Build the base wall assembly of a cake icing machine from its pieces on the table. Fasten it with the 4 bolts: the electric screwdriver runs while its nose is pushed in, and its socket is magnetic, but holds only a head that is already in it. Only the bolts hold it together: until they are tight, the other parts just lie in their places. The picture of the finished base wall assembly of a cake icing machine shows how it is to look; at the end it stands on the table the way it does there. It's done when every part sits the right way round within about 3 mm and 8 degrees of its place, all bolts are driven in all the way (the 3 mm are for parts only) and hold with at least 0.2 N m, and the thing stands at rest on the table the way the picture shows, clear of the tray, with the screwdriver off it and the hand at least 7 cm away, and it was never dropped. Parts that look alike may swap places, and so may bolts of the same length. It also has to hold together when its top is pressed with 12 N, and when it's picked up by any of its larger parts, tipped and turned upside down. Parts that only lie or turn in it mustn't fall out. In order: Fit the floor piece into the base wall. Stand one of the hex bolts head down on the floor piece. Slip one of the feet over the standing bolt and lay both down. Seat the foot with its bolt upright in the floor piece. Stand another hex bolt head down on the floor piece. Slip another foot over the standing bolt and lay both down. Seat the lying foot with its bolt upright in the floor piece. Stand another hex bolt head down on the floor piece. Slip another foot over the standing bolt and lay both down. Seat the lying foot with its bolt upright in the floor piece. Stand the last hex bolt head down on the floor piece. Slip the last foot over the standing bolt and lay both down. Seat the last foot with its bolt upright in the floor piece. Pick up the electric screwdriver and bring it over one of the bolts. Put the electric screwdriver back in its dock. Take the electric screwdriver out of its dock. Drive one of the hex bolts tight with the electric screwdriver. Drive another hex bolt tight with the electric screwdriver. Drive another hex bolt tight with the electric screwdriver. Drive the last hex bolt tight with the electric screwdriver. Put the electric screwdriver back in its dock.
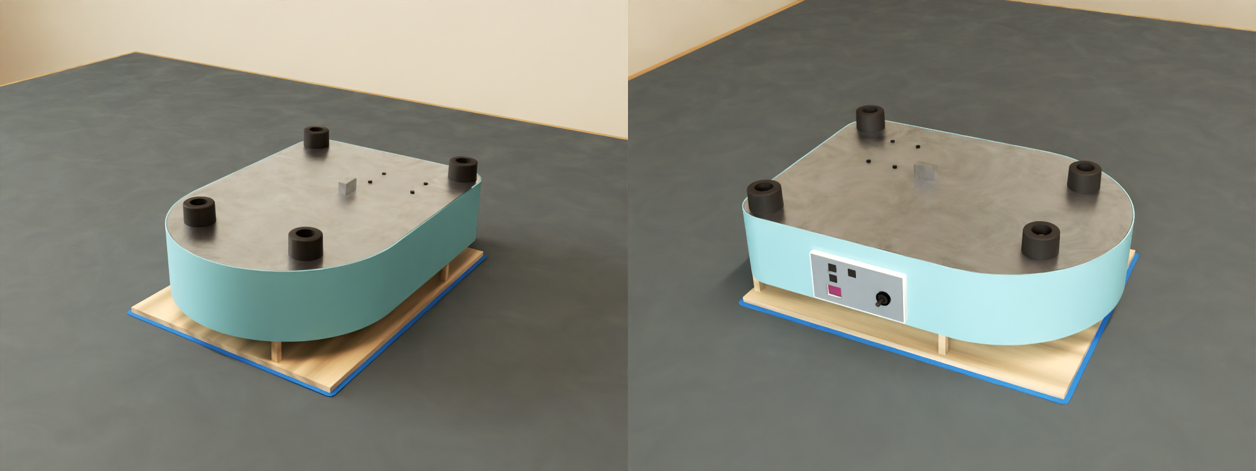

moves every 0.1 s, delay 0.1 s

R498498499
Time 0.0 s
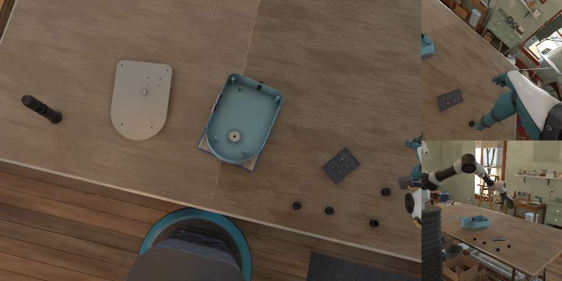C579 R631736277499600500523501597096t515488623i521606624m504606625r487607622l472604602e599648188

hold
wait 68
R498498498
R499498496
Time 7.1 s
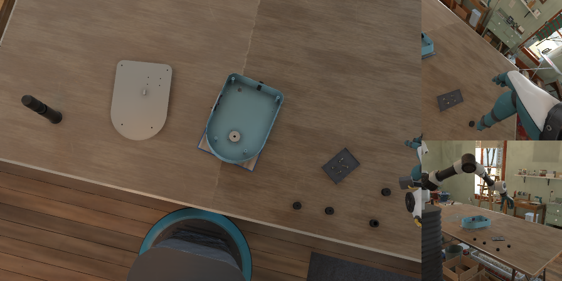C579 R631736277499600500523501597096t515488623i521606624m504606625r487607622l472604602e598648188

R502497493
R505496490500500499500
R507495488
R509495486500500499500
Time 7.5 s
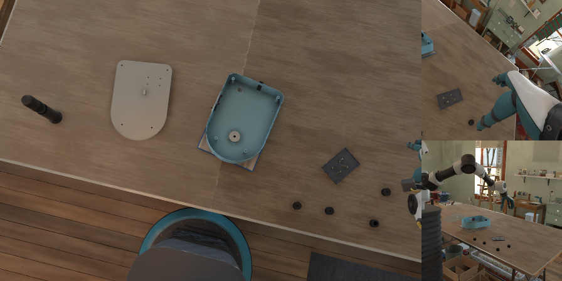C579 R632736276499600500523501597096t515488623i521606624m504606625r487607622l472604602e600650185

R510496484500500499500
R511497482500500499500
R511498481500499499500
R511500481
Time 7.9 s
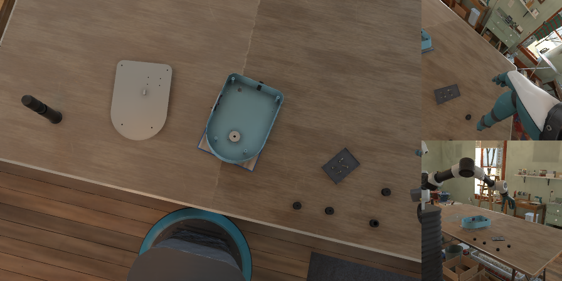C579 R638734270500600500523500597096t515488623i521606624m504606625r487607622l472604602e603656176

R509503482499499499500
R507505483499498499500
R504507485
R502509488500497500500
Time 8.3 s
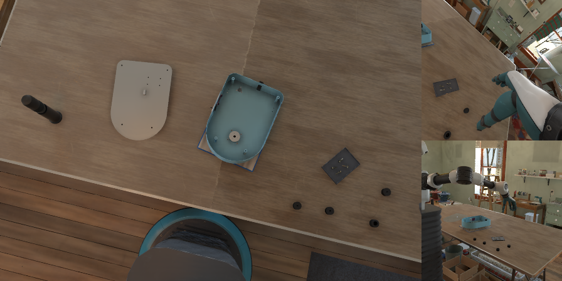C579 R642736263501600499521500598096t515488623i521606624m504606625r487607622l472604602e606668167

R498511492500497500500e502549490
R495512496499496500500e499549496
R491513501499495501500
R488514505500494501500
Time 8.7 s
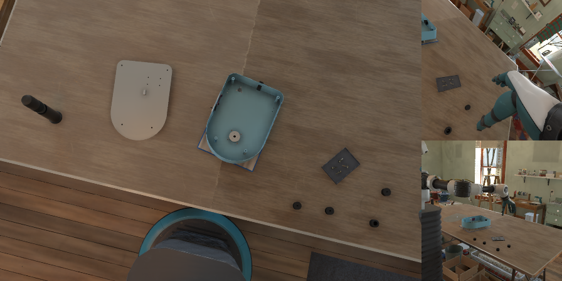C579 R643740259501600499517500598096t515488623i521606624m504606625r487607622l472604602e607687162

R485510511500494501500
R482508513500494500500
R479507517500494501500
R478505519500493500500
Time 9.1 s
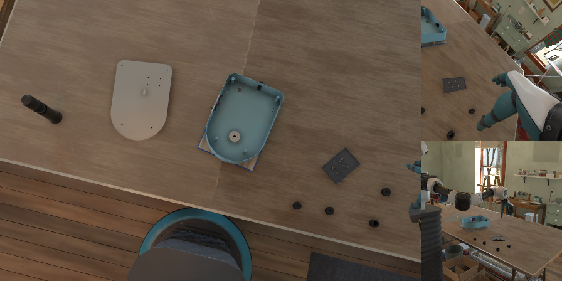C579 R637746263500600499509501600096t515488623i521606624m504606625r487607622l472604602e605707166

R477503521500493500500
R477500521500493500500
R477497520500494501500
R478496519500494500500
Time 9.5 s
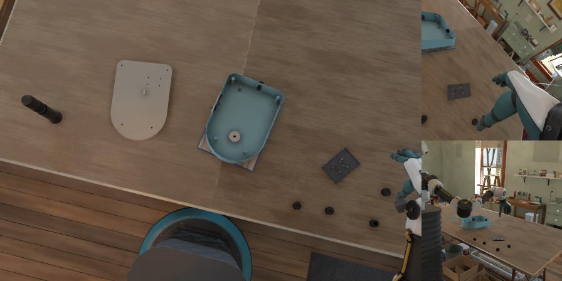C579 R630747270499600499501501600096t515488623i521606624m504606625r487607622l472604602e600722177

R480495517500494500500
R482494515500495500500
R485494512500496500500
R488495509501497500500
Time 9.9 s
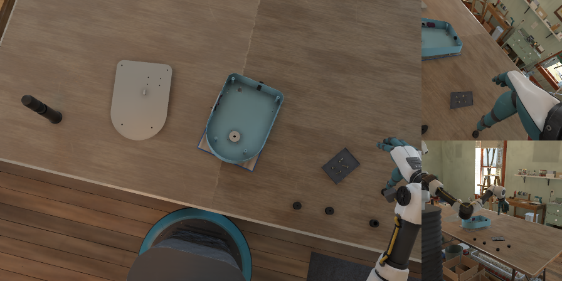C579 R621746278499600499491501600096t515488623i521606624m504606625r487607622l472604602e595728188

R492496505
R495497502500499500500
hold
hold
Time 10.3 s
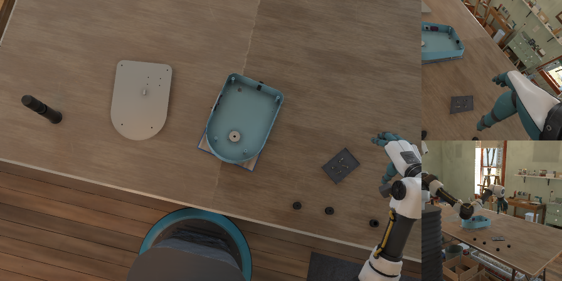C579 R618745281499600500489500599096t515488623i521606624m504606625r487607622l472604602e593730192

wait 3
R499497499
hold
Re503503500
R498497500e505508502
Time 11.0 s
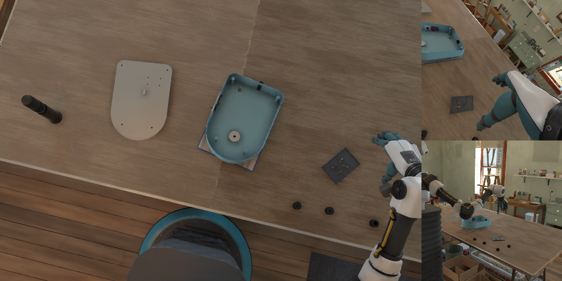C579 R618745281499600499488500599096t515488623i521606624m504606625r487607622l472604602e592730193

Re506511503
Re507511503
R499496499e507511504
R499497499e508512504
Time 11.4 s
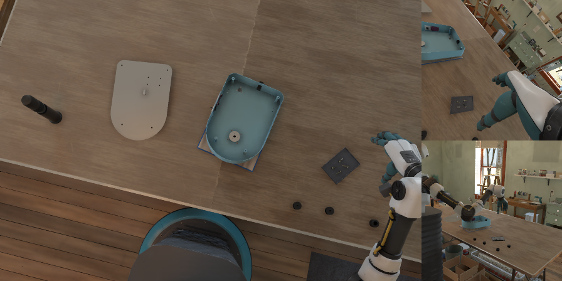C579 R618745282499600499488500599096t515488623i521606624m504606625r487607622l472604602e594733194

Re508516505
Re507512504
R499497499e505507502
hold
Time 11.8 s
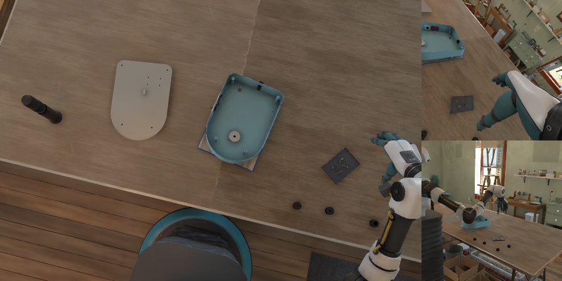C579 R618745282499600499488500599096t515488623i521606624m504606625r487607622l472604602e596738196

hold
hold
hold
hold
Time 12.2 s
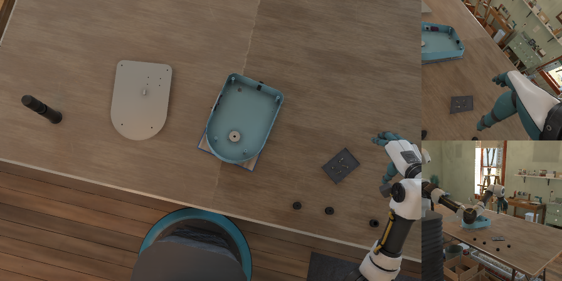C579 R618745281499600500488500599096t515488623i521606624m504606625r487607622l472604602e597739196

hold
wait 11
Ri499500500m500496500
Ri497500500m500476497r500484501l500495502
Ri496500500m501449480r500456492l502471507
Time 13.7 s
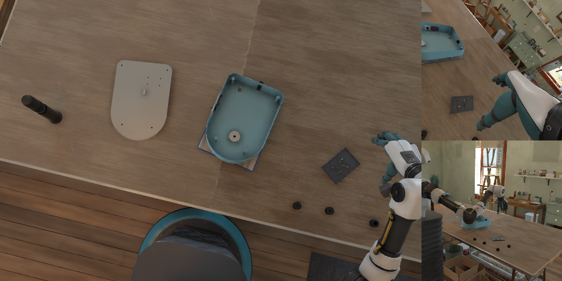C579 R618745281499600499488500599096t515488623i521606624m504605625r487607622l472604602e597739196

Ri495500500m502445456r502438465l506442491
Rm502466457r503452448l507442463
Rm501488473r502478458l505467455
Rr501497480l501493467
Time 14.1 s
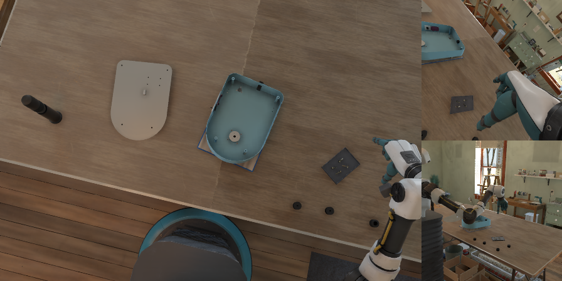C579 R618745281499600499488500599072t515488623i516605624m506546586r489543589l478546594e597739196

Rm500499495r500500495l500500489
Rr500500498l501500498
Rr500501497l500500498
Rr500501497l500500498
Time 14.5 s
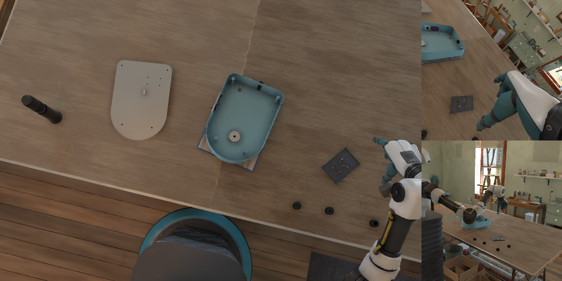C579 R618745281499600499488500599072t515488623i515605624m506544576r490540570l479538562e597739196

Rr500500498
Rr500500499l500500499
hold
R497499501500499500500t500506502i500488502
R490503504501496499500t500512501i500483498
